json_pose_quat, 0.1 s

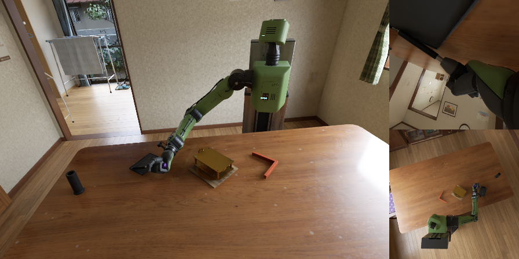R 597 -499 848, 83 -25 50, 55 18 -82, 0, tips 35 63 103, 20 37 68, 5 36 68, -9 33 62. Base. Camera 1207 -95 1440, -82 -25 -51, -26 96 -6
{"arm": {"position": [0.597, -0.499, 0.848], "rotation": [0.625, -0.226, 0.445, -0.600], "gripper": 0.000, "thumb": [0.035, 0.063, 0.103], "index": [0.020, 0.037, 0.068], "middle": [0.005, 0.036, 0.068], "ring": [-0.009, 0.033, 0.062]}, "base": [0.000, 0.000, 0.000]}

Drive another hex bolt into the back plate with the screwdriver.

{"arm": {"position": [0.596, -0.502, 0.849], "rotation": [0.626, -0.225, 0.447, -0.598], "thumb": [0.034, 0.066, 0.102], "index": [0.022, 0.046, 0.057], "middle": [0.005, 0.047, 0.060], "ring": [-0.010, 0.043, 0.052]}}
